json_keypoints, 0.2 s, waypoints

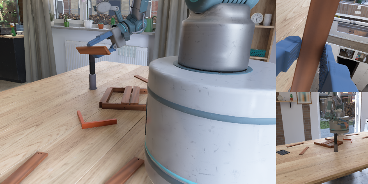R 523 -244 282, 40 84 -35, 28 26 93, 33. Base. Camera -18 542 405, 37 -87 -32, -92 -40 3
{"arm": {"points": [474.2, -345.2, 324.7, 515.2, -250.9, 257.4, 530.1, -237.2, 306.9]}, "base": [0.0, 0.0, 0.000]}

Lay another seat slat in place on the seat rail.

{"arm": {"points": [450.3, -373.1, 312.0, 494.5, -287.0, 240.4, 503.1, -279.8, 257.1]}, "base": [0.1, 0.2, 0.000]}
